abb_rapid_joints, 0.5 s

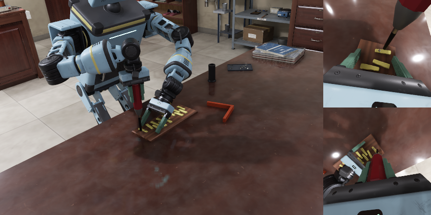R joints 116 43 -76 96 -92 102 -107, 540 -236 178, 0 -1 -100, -35 -94 1, 33. L joints 113 -5 -117 59 -31 24 -64, 554 -198 27, 3 -77 -63, -100 -4 0, 89. Torso joints 370. Base. Camera 1437 -889 731, -66 58 -48, 69 72 -8
T_ROB_R: MoveAbsJ [115.6,42.6,-76.4,96.0,-92.2,101.5,-106.8], vmax, fine, tool0;
T_ROB_R: g_MoveTo 33.3;
T_ROB_L: MoveAbsJ [113.3,-4.8,-117.3,59.3,-31.2,24.0,-63.7], vmax, fine, tool0;
T_ROB_L: g_MoveTo 89.2;
Set_torso [370.0];
Set_base [0.0,0.0,0.0];

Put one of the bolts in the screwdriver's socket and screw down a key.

T_ROB_R: MoveAbsJ [116.6,42.7,-75.7,94.7,-91.4,102.5,-108.0], vmax, fine, tool0;
T_ROB_R: g_MoveTo 0.2;
T_ROB_L: MoveAbsJ [113.0,-5.0,-117.4,58.9,-31.2,24.4,-63.6], vmax, fine, tool0;
